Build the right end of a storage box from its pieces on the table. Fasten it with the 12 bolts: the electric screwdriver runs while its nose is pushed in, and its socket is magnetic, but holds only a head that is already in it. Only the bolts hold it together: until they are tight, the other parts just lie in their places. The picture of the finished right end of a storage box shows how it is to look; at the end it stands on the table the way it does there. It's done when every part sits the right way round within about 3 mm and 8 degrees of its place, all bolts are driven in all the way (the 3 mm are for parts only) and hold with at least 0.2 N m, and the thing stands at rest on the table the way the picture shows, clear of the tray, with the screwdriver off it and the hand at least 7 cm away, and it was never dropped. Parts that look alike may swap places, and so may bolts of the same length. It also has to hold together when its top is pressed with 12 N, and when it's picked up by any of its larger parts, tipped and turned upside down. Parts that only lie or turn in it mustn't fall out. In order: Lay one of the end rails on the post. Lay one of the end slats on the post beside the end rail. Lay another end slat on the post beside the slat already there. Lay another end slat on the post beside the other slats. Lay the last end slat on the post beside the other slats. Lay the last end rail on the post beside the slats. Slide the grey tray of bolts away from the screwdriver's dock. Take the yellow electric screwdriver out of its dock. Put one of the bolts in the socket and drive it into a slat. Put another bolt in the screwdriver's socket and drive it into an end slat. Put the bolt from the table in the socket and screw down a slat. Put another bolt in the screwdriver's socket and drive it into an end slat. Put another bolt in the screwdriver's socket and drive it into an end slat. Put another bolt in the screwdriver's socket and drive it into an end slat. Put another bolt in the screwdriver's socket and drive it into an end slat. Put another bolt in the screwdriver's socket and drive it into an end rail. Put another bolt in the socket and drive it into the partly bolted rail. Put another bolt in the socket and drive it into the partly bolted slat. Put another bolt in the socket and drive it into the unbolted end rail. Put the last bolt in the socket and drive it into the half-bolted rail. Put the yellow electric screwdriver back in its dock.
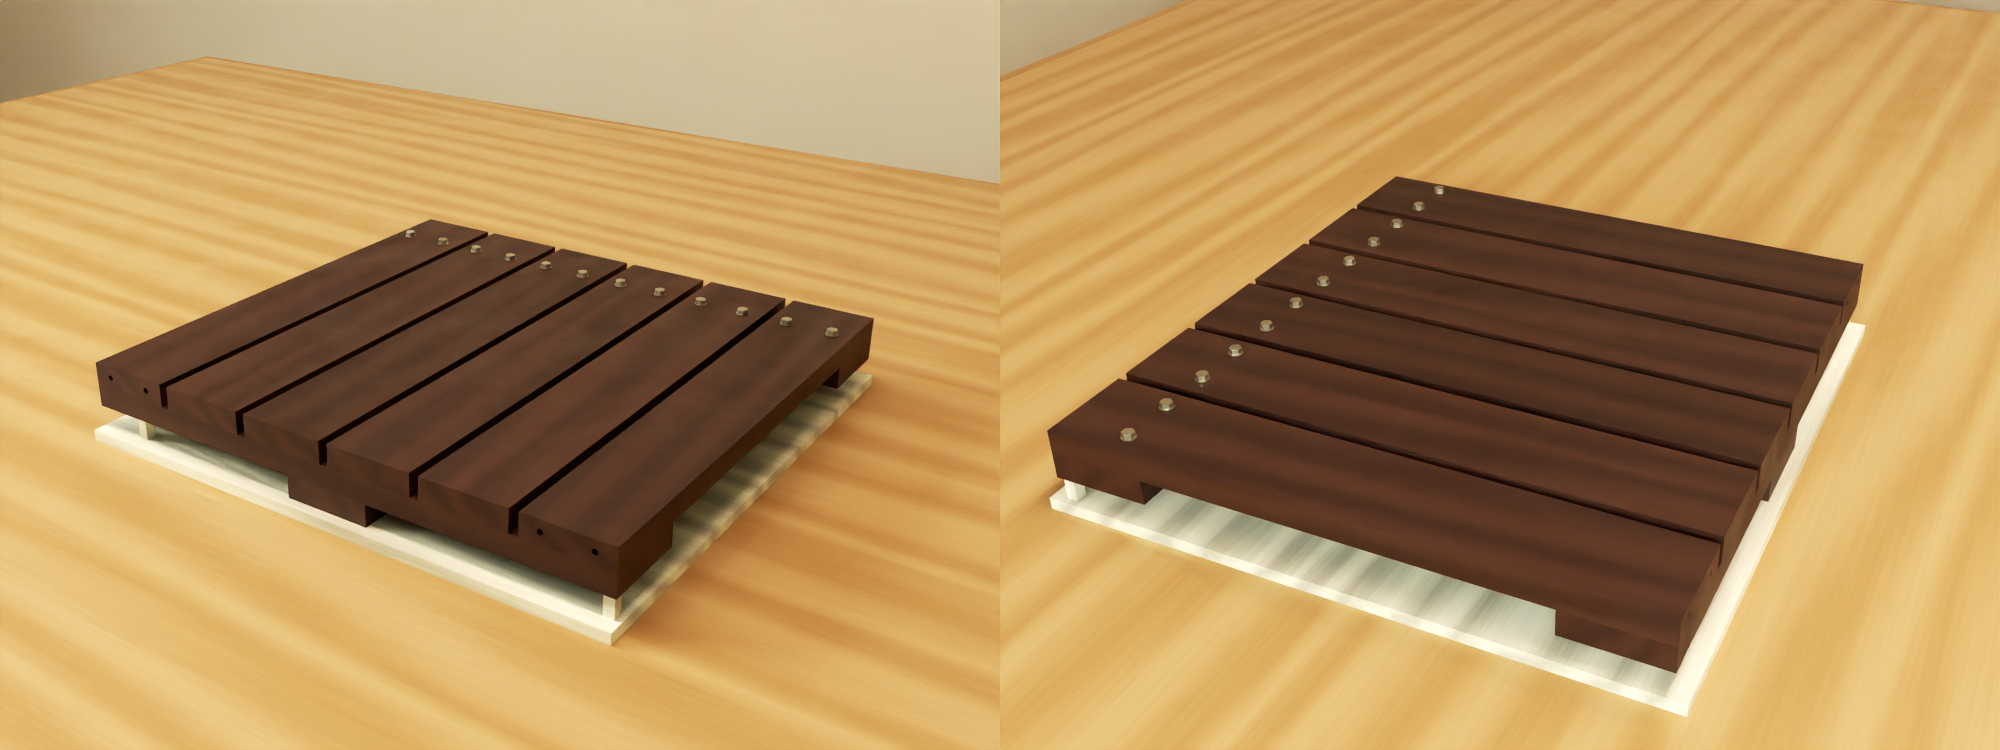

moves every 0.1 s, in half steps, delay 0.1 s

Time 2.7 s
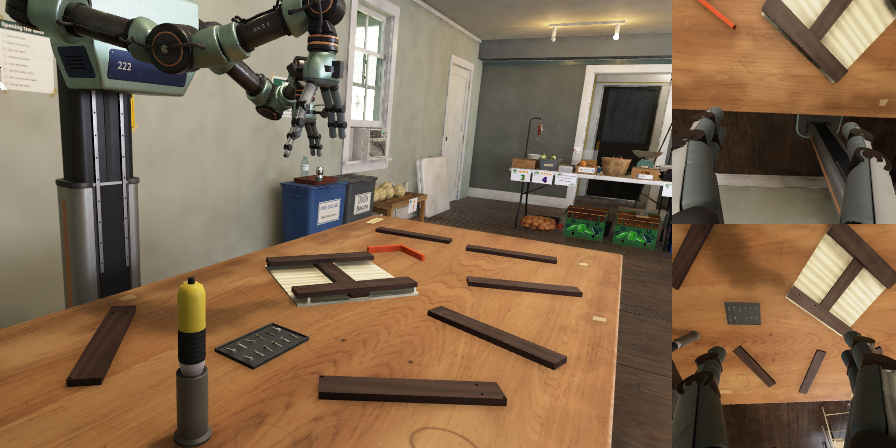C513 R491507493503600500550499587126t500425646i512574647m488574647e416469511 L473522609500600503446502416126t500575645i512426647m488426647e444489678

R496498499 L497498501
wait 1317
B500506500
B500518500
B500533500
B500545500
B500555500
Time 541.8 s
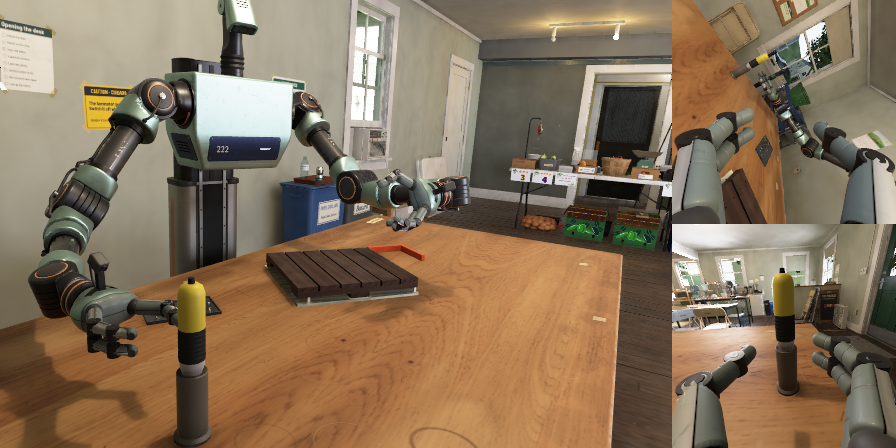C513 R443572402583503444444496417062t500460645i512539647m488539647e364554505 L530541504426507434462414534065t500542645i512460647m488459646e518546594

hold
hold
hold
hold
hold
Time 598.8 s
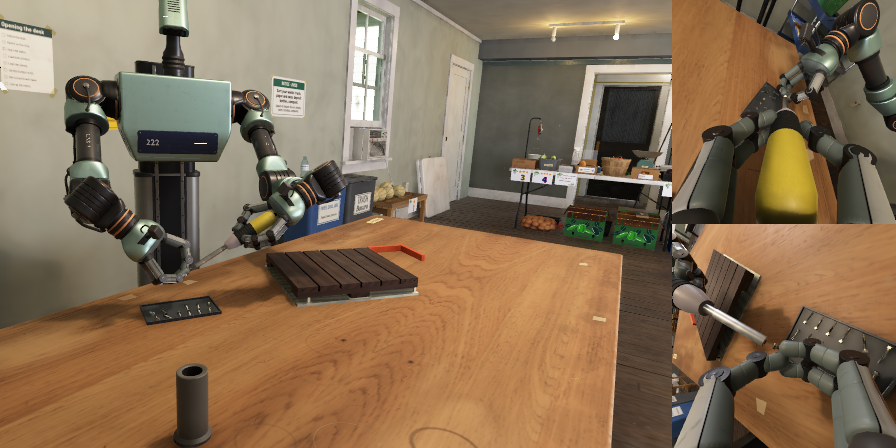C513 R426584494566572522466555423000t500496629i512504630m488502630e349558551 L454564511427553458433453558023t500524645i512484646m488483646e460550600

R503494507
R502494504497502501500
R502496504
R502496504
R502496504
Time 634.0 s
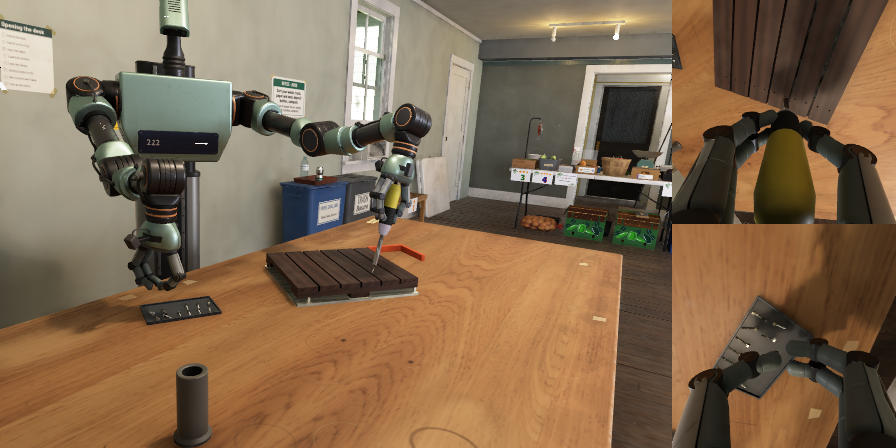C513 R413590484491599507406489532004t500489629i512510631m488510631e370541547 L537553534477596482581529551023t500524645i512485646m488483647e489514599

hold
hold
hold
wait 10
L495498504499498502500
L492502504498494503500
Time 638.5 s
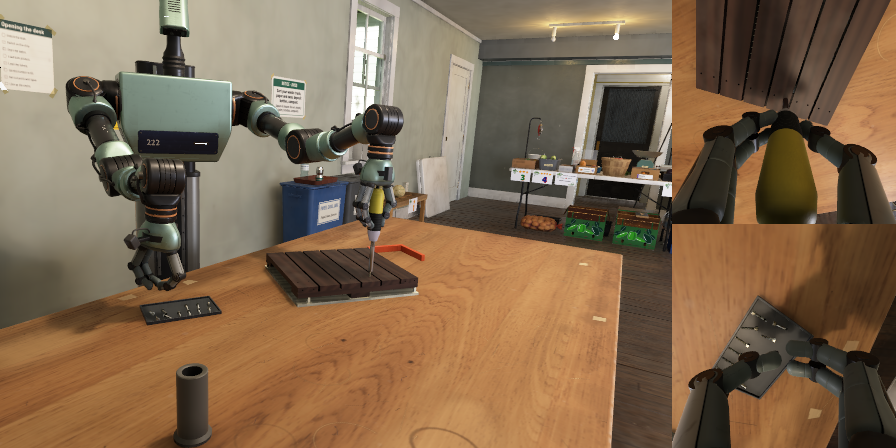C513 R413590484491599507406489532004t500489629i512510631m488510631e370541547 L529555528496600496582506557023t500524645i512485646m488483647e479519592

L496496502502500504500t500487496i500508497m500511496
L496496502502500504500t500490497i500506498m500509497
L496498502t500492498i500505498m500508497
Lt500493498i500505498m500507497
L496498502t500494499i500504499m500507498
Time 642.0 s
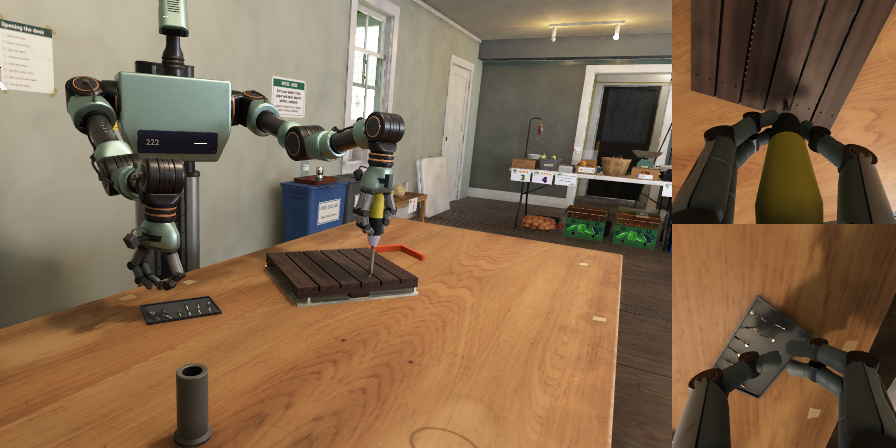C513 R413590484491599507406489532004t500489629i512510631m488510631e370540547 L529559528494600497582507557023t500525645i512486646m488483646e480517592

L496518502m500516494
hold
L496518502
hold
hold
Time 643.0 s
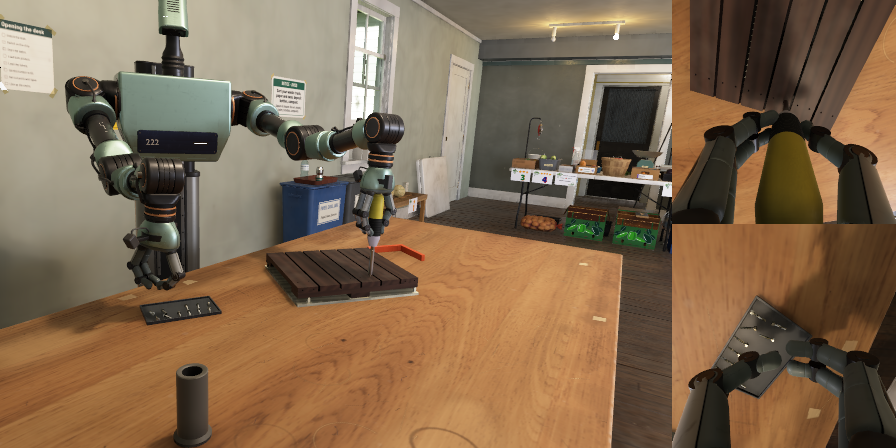C513 R413590484491599507406489532004t500489629i512510631m488510631e370540547 L529560528494600497582506557023t500525645i512486646m488483646e480517591

L496520502
hold
hold
hold
hold
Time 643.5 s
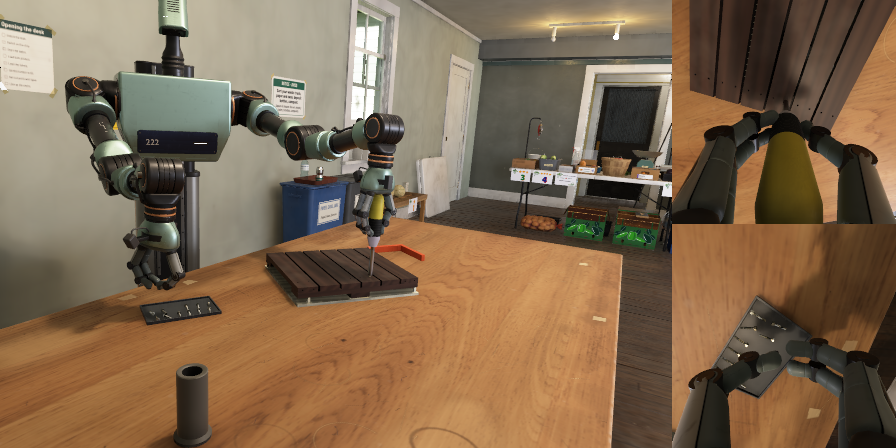C513 R413590484491599507406489532004t500489629i512510631m488510631e370540547 L529560528494600497582506557023t500525645i512486646m488483646e480517591

hold
hold
L498520503
hold
hold
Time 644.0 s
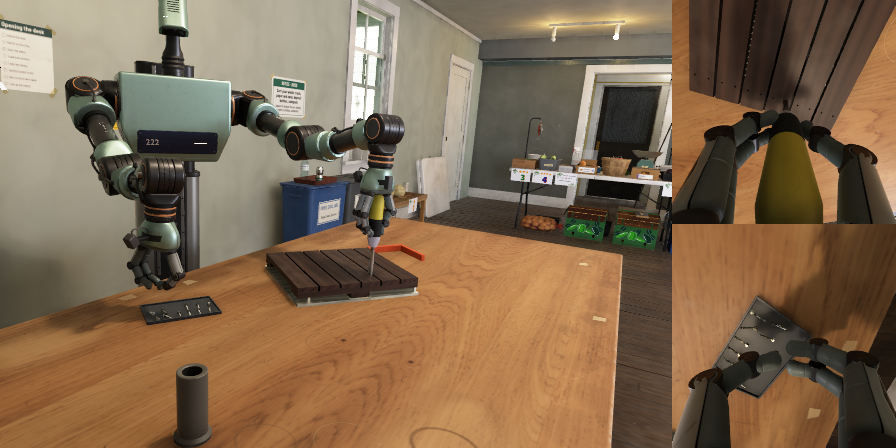C513 R413590484491599507406489532004t500489629i512510631m488510631e370540547 L529560528494600497582506557023t500525645i512486646m488483646e480517591

hold
hold
L496520502
hold
hold
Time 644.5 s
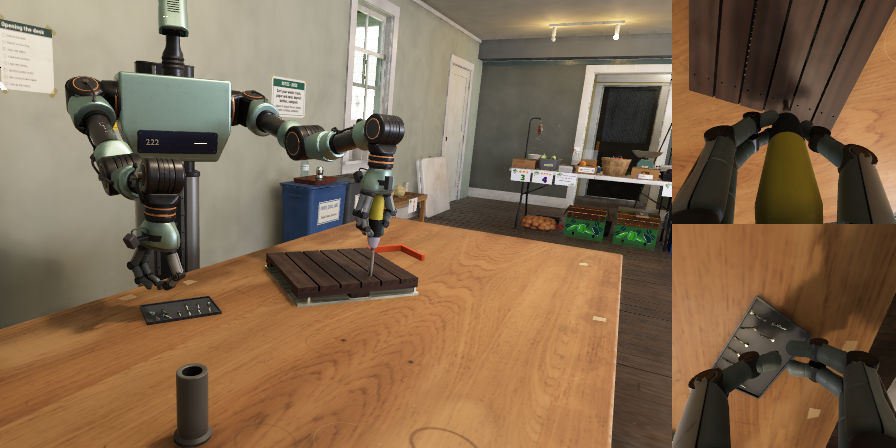C513 R413590484491599507406489532004t500489629i512510631m488510631e370540547 L529560527494600497582506557023t500525645i512486646m488483646e480517591

hold
L498520503
hold
hold
hold
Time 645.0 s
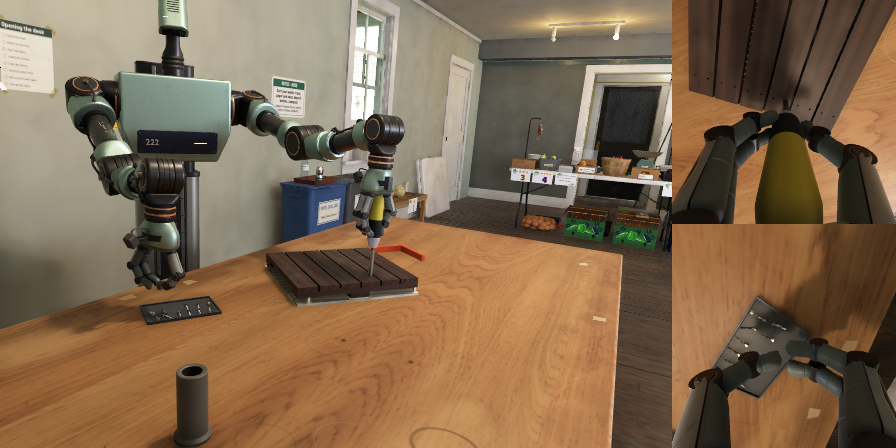C513 R413590484491599507406489532004t500489629i512510631m488510631e370540547 L529560528494600497582506557023t500525645i512486646m488483646e480517591

hold
L496520502
hold
hold
L498520503
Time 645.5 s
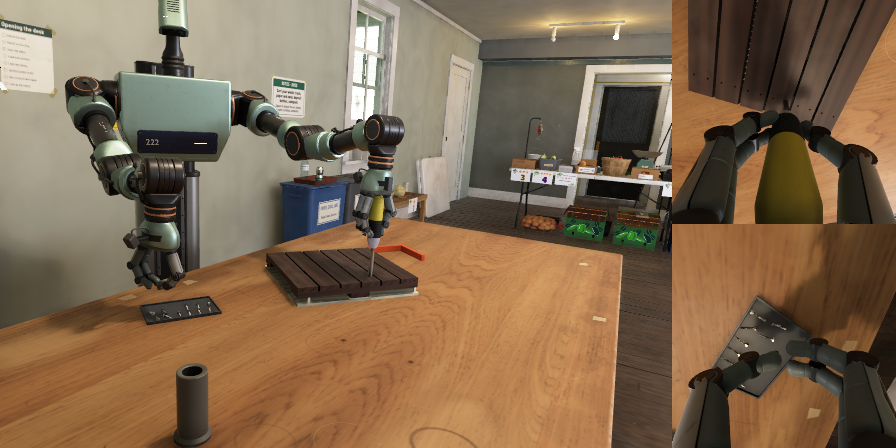C513 R413590484491599507406489532004t500489629i512510631m488510631e370540547 L529561527494600497582506557023t500525645i512486646m488483646e480517591

hold
hold
hold
L498520503
hold
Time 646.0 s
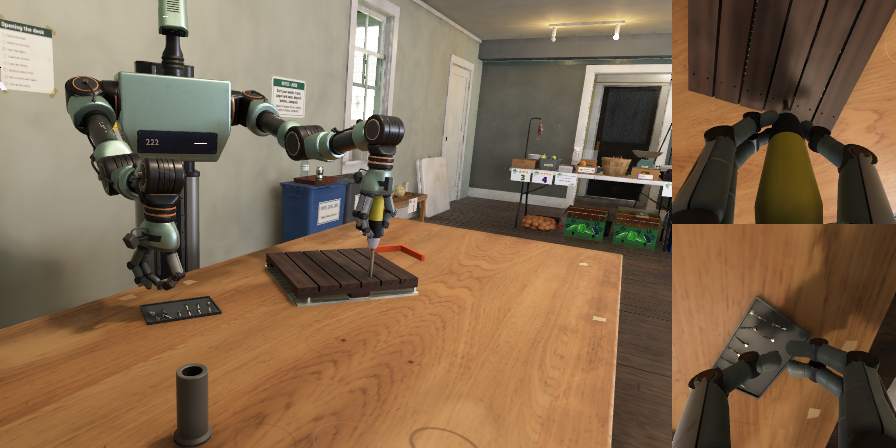C513 R413590484491599507406489532004t500489629i512510631m488510631e370540547 L529561527494600497582506557023t500525645i512486646m488483646e480517591

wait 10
L496516502502500501500
L496512502
L496506502m500517493
L497502505501500503500
L495498504
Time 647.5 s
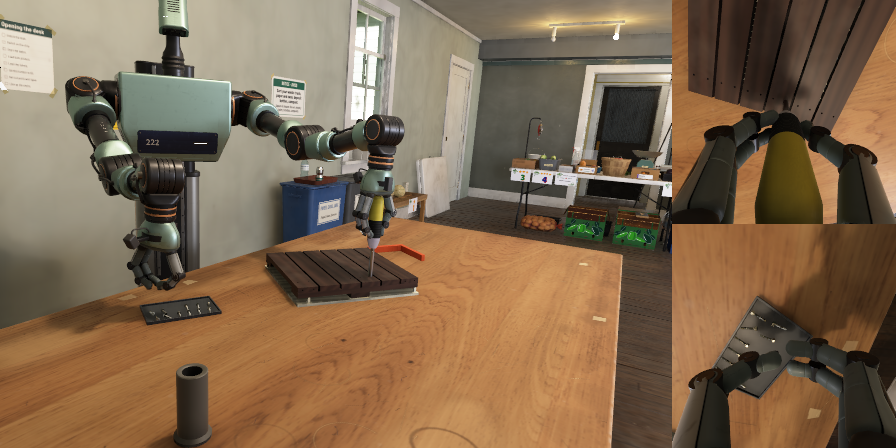C513 R413590484491599507406489532004t500489629i512510631m488510631e370540547 L529561527494600498582506557023t500525645i512486646m488483646e479517591

L495496504
L495494504
L496490502
L500476500
L501462498
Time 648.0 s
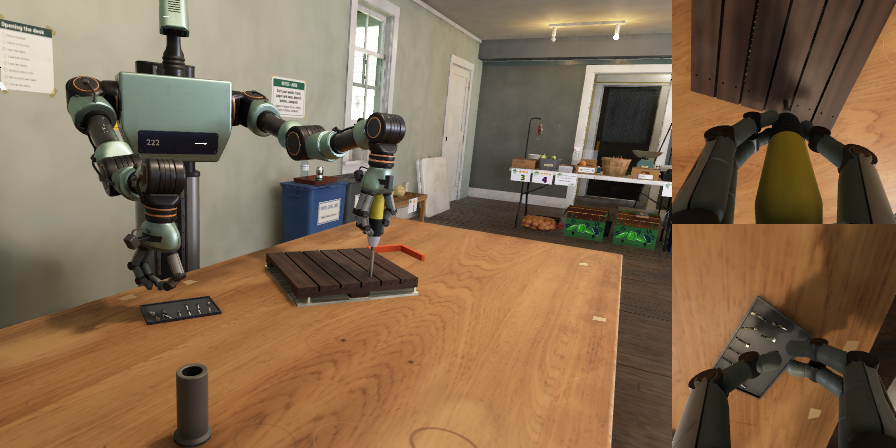C513 R413590484491599507406489532004t500489629i512510631m488510631e370541547 L529560527493600498582507557023t500525645i512486646m488483646e480517591

L501454496
L499464497
L498478499
hold
hold
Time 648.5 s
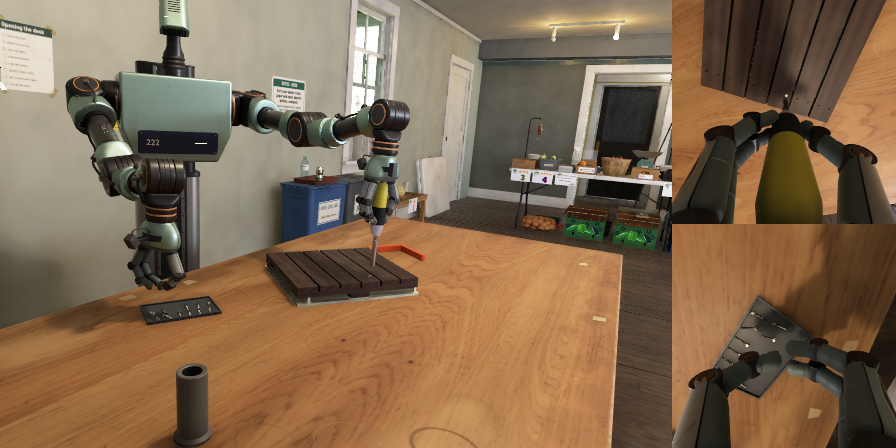C513 R413590484491599507406489532004t500489629i512510631m488510631e370541547 L530552526493600498582507557023t500525645i512486646m488483646e480507589

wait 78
Li500516493
hold
hold
hold
hold
hold
hold
hold
R496498502500494500500
R497496501501480498500
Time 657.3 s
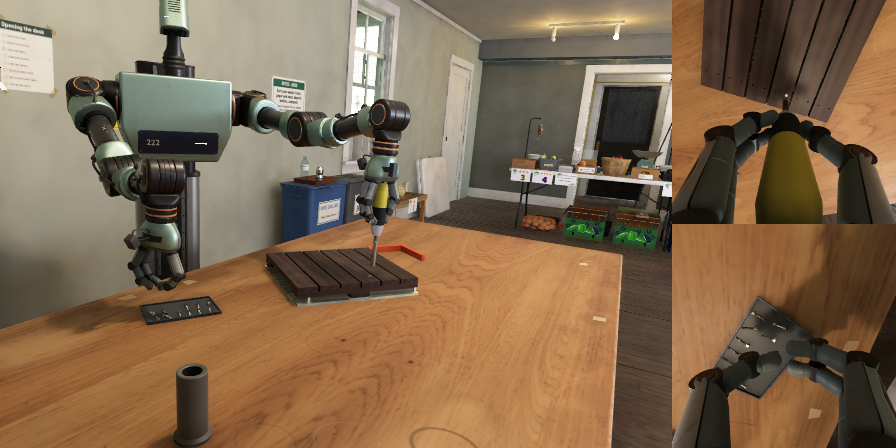C513 R413590484491599507406489532004t500489629i512510631m488510631e370541547 L530552526493600498582507557023t500525645i512486646m488483646e480507589

R497494501504460498500
R498490499505440496500
R497488498505424496500
R497486498505410496500
R497486498505406496500
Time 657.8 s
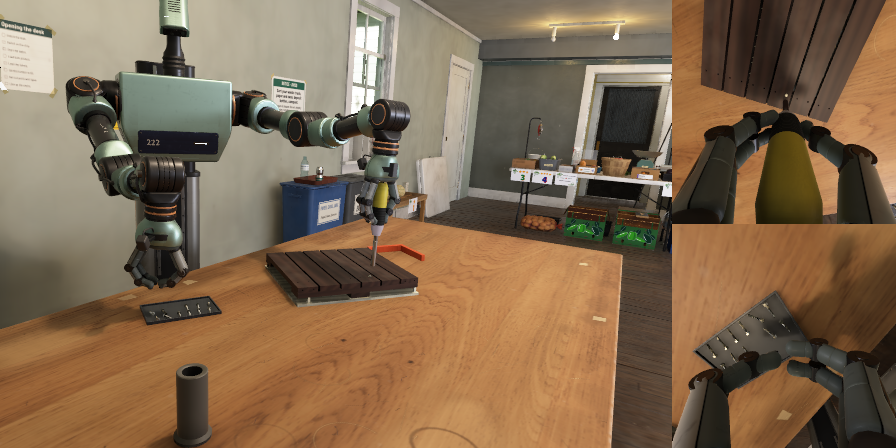C513 R413589484490599506401491490004t500489629i512510631m488510631e370540546 L530552526493600498582507557023t500525645i512486646m488483646e480507589

R498488499506408494500
R498488499506408494500
R497490498505406496500
R497490498505406496500
R498492496505408496500
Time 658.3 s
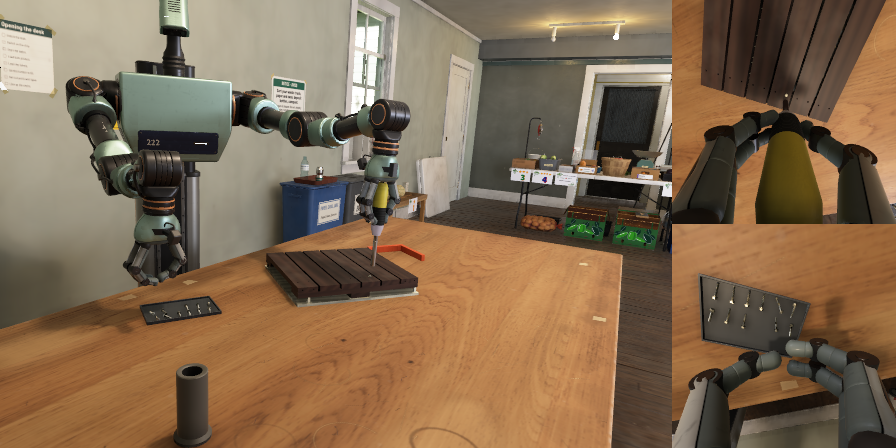C513 R413586483490599503441496419004t500489629i512510631m488510631e370540546 L530552526493600498582507557023t500525645i512486646m488483646e480507589

R498494496505408496500
R497496498502406497500
R497494498502406497500
R499496497502404497500
R499498497502406497500
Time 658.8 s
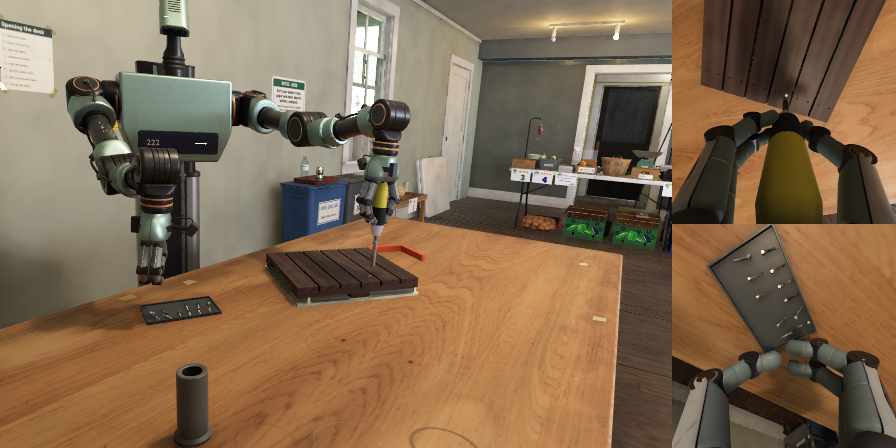C513 R412585482493600498531501405004t500489629i512510631m488510631e370539545 L530552526493600498582507557023t500525645i512486646m488483646e480507589

R497502498504410498500
R497502498504410498500
R498502496502406497500
R498504496501406496500
R497506498502408497500
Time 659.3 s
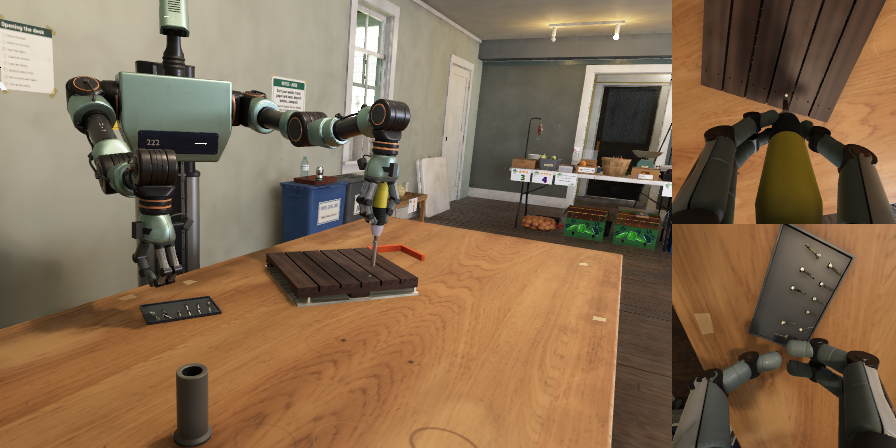C513 R412586480497600497588501453004t500489629i512510631m488510631e369539545 L530552526493600498582507557023t500525645i512486646m488483646e480507589

R498506499501408498500
R498506499499408497500
R497508498499408497500
R497508498499412497500
R498508499501424498500
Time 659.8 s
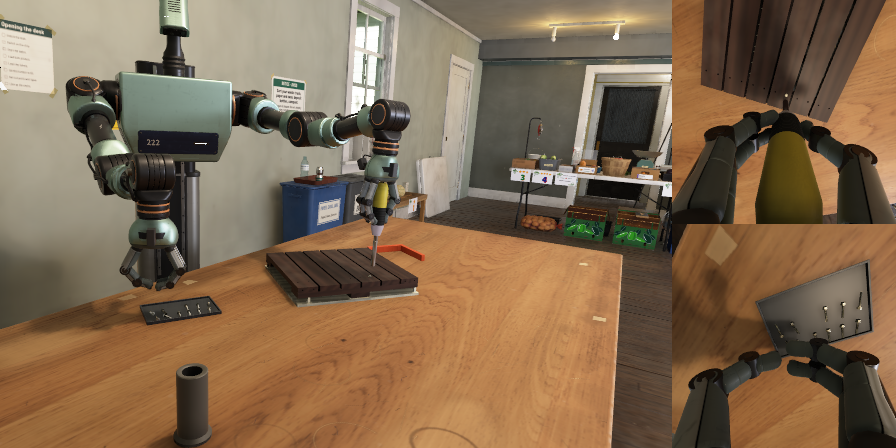C513 R412589478502600498590499543004t500489629i512510631m488510631e368540544 L530552526493600498582507557023t500525645i512486646m488483646e480507589

R498506499500446500500
R498502499498466499500
hold
R496498502500496500500
hold
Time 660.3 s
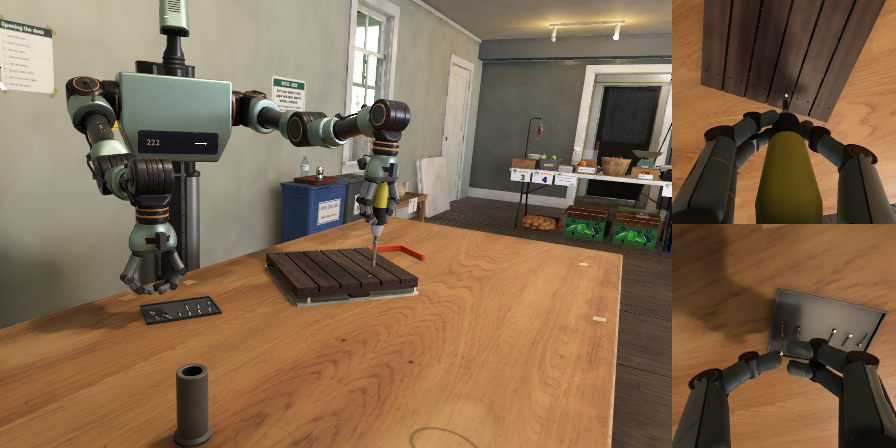C513 R413590477503600499570499572004t500489629i512510631m488510631e368540544 L530552526493600498582507557023t500525645i512486646m488483646e480507589

hold
hold
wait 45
R495510504
R491526506
R487540508
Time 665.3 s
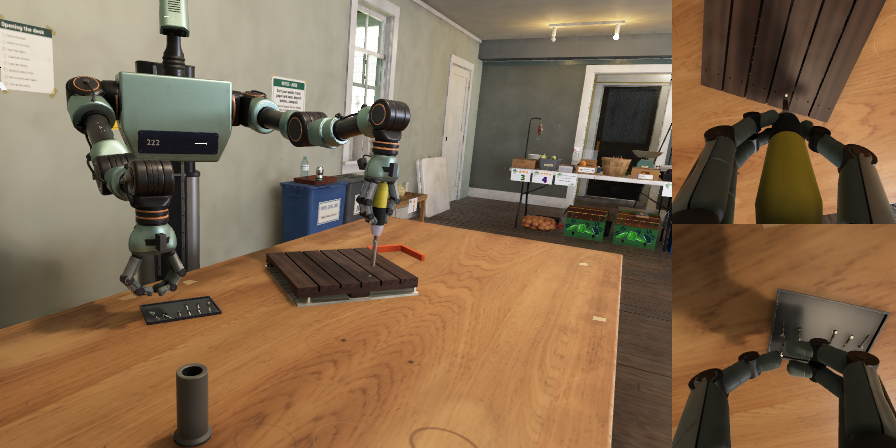C513 R412592478503600499570499572004t500489629i512510631m488510631e368540544 L530552526493600498582507557023t500525645i512486646m488483646e480507589

R490544508
R494536506
R497524505
R499512504501494498500
R501504506499486497500
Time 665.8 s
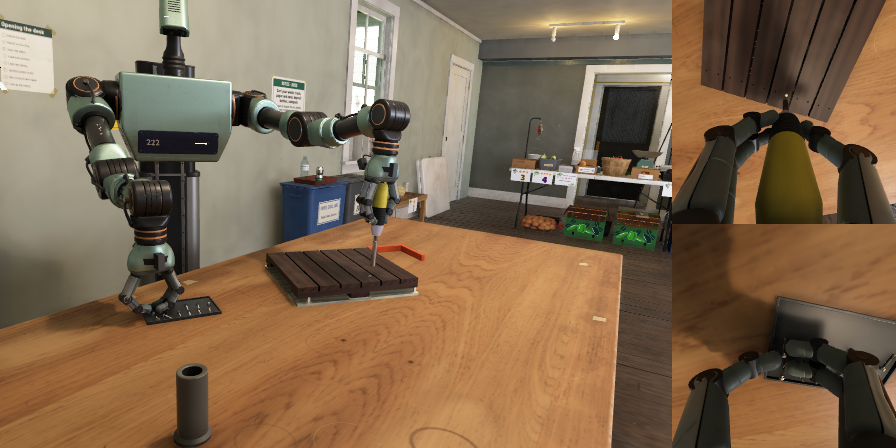C513 R411602479503600499569499572004t500489629i512510631m488510631e367543545 L530552526493600498582507557023t500525645i512486646m488483646e480507589

R503498507498468499500
R506498513500448500500
R507494514500438500500
R506496516500436500500
R503496517500440500500
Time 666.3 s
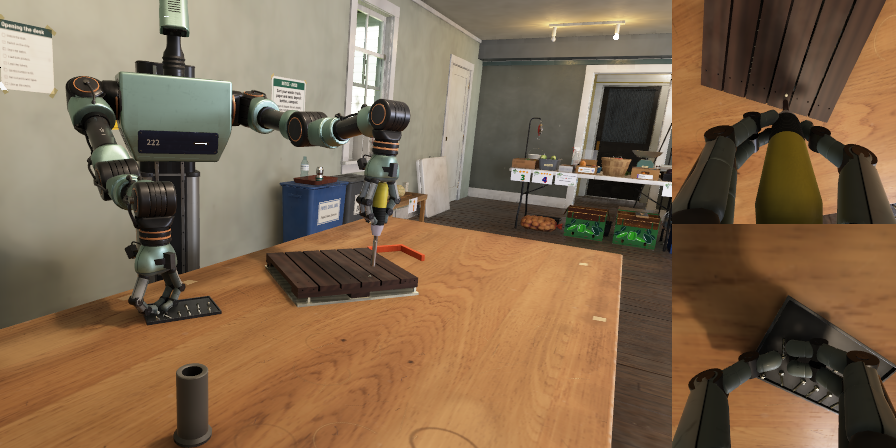C513 R414602481504600501530498595004t500489629i512510631m488510631e367544547 L530552526493600498582507557023t500525645i512486646m488483646e480507589

R502496516500444500500
R501490510500462500500
R501482503500484500500
R504466501
R509456501
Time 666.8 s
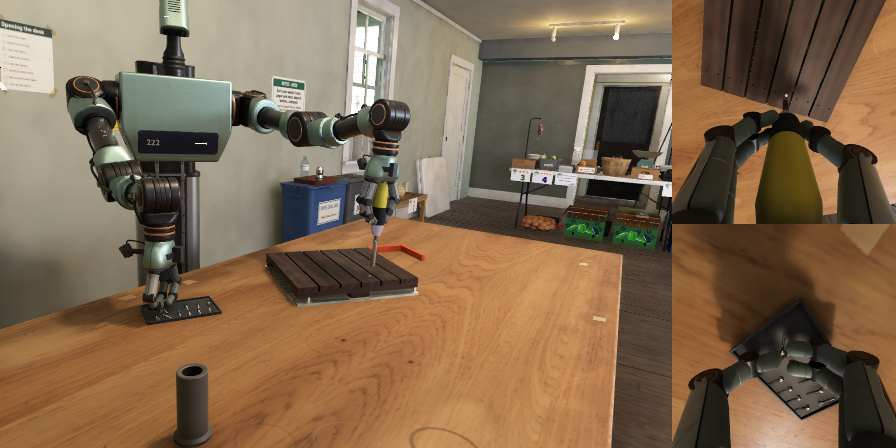C513 R415599482503600502502498600004t500489629i512510631m488510631e368544549 L530552526493600498582507557023t500525645i512486646m488483646e480507589

R512452503
R514454504
R509470504
hold
R497498501
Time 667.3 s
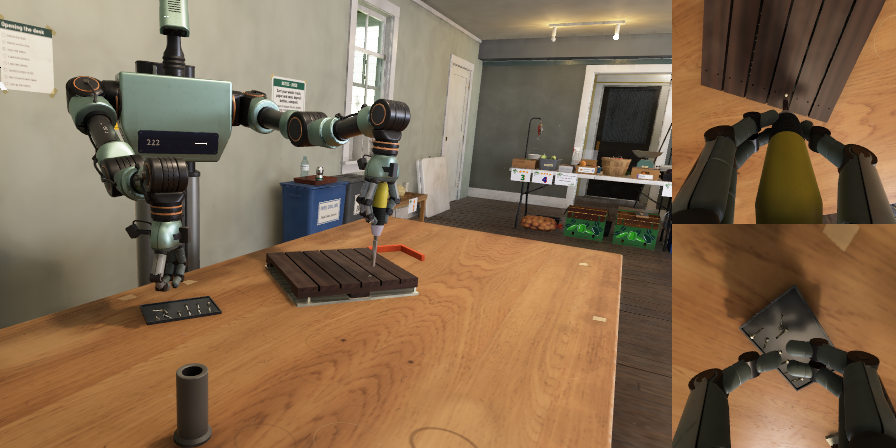C513 R418590483503600502503498600004t500489629i512510631m488510631e371541548 L530552526493600498582507557023t500525645i512486646m488483646e480507589

hold
hold
hold
hold
hold
hold
hold
hold
hold
hold
hold
hold
hold
Lt500478492
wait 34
R498496503 L492494504
R496486502 L486492500
R496472502 L474490495
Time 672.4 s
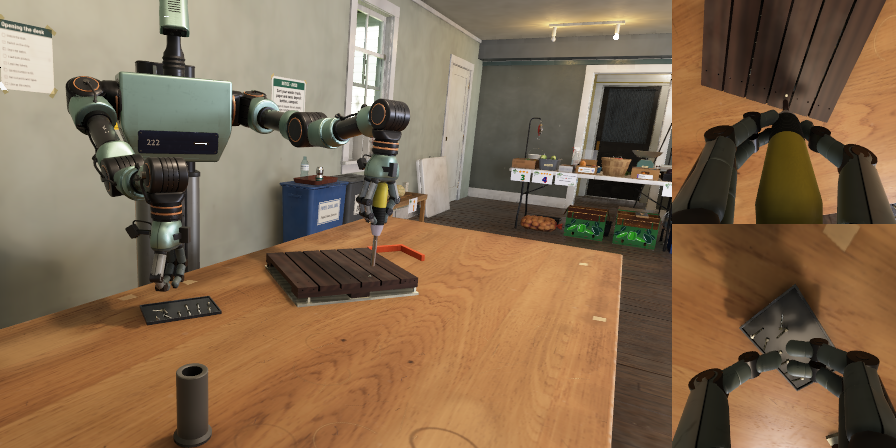C513 R418590483503600502503498600004t500489629i512510631m488510631e371541548 L530552526493600498582507557023t500525645i512486646m488483646e480508589

R497456501 L455484485
R499446502 L438478473
R497450501 L426474467
R496464499 L424474466
R496480499 L442478476
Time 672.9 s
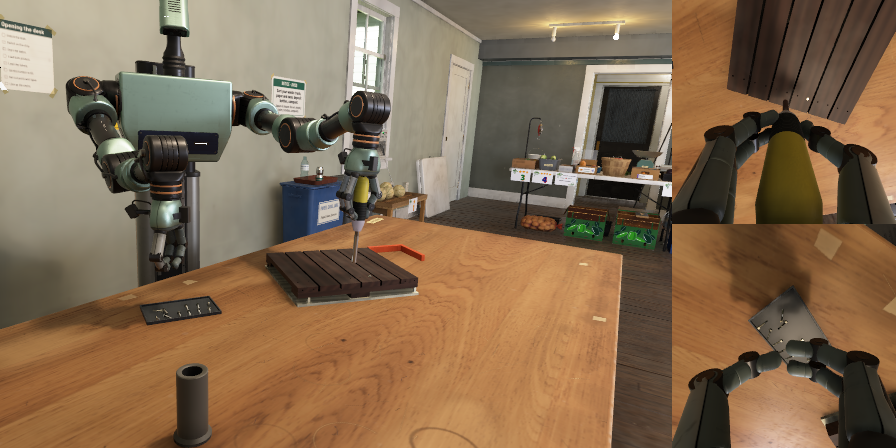C513 R418578482503600502503498600004t500489629i512510631m488510631e372538546 L515548518493600498582507557023t500525645i512486646m488483646e473512585

R496490502 L464484486
L483490496
hold
hold
hold
hold
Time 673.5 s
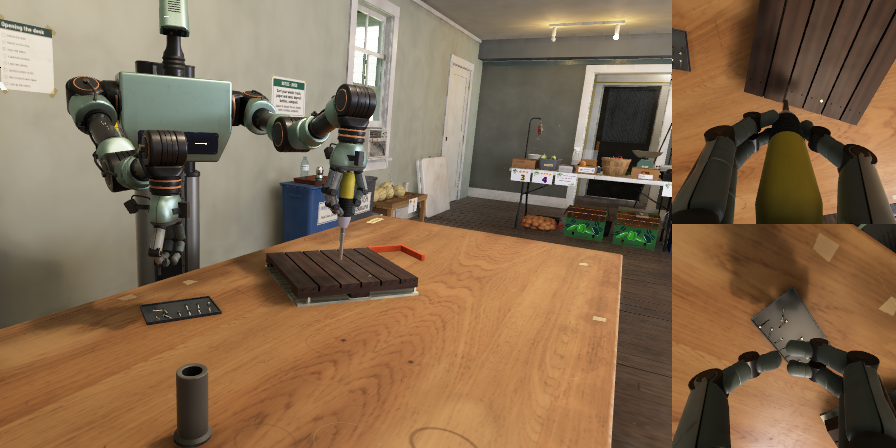C513 R418577482503600502503498600004t500489629i512510631m488510631e372538546 L510546515493600498582507557023t500525645i512486646m488483646e470511583

hold
B500500501
B502500508
B505501522
B509502537
B512504549
B514505560
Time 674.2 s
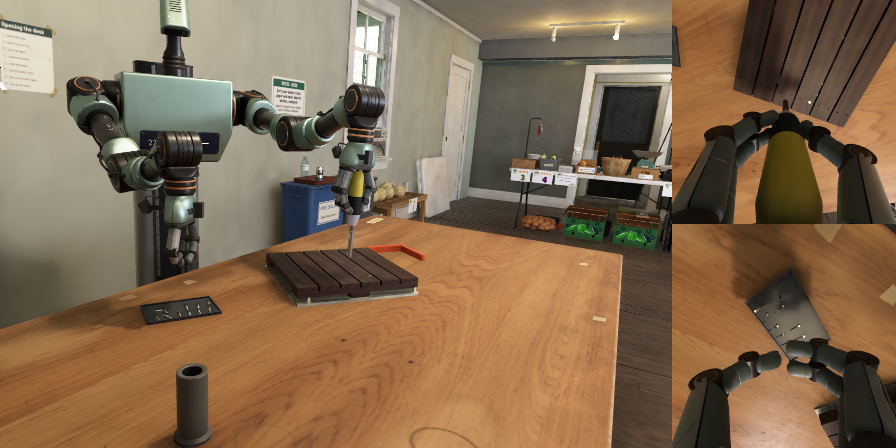C513 R428577484503600502497498600004t500489629i512510631m488510631e379538545 L518546522493600498579507562023t500525645i512486646m488483646e475511588

B515505568
L497496505500500500500 B517505573
B517505575
B517505573
B516505570
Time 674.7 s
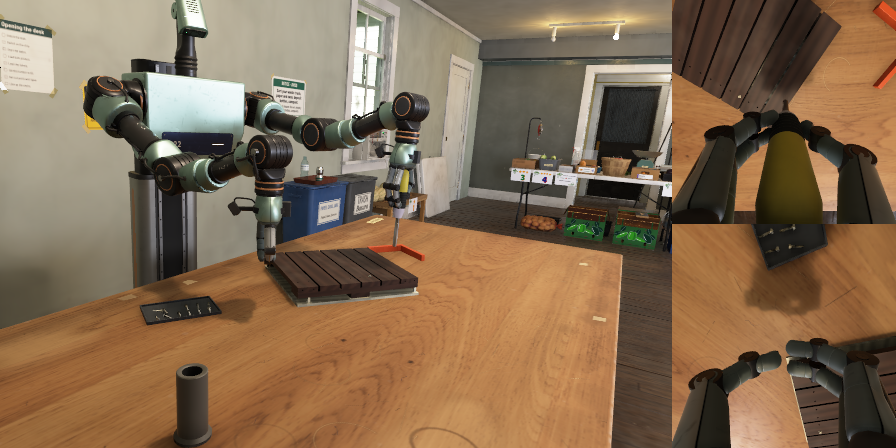C513 R476577499502600503470498595004t500489629i512510631m488510631e415538545 L552546561494600496559507581023t500525645i512486646m488483646e493511615

B514504564
B511503552
B509503539
B506502525
hold
